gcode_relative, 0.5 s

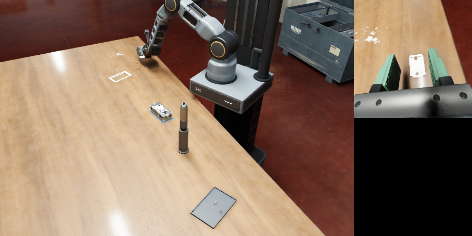R 14 -594 54, -37 -83 -42, -92 40 0, 48. Base. Camera 1279 721 934, -61 -50 -61, -63 77 0

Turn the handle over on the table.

G91 G1 X-1.6 Y1.3 Z-24.5 A-0.2 B0.2 C-0.3 S48.1
